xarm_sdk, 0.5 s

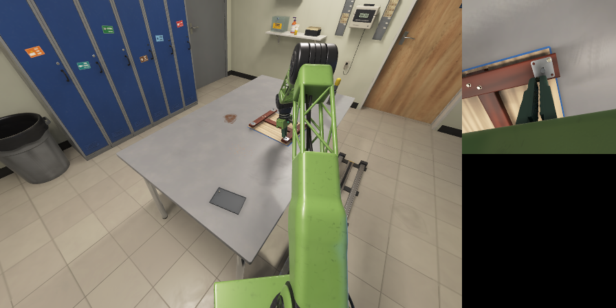R 948 -239 29, -15 -14 -98, -67 74 0, 6. Base. Head -5 42. Camera 24 187 748, 74 -7 -67, -9 -100 0
arm.set_servo_cartesian([948.1, -239.5, 28.8, -179.8, -11.7, -137.6])
arm.set_gripper_position(48)
base.move(0.0, 0.0, 0.0)
head.move(-5.1, 42.0)

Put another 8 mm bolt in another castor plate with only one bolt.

arm.set_servo_cartesian([946.2, -239.3, 25.8, -180.1, -11.9, -137.7])
arm.set_gripper_position(0)
head.move(-4.9, 42.1)
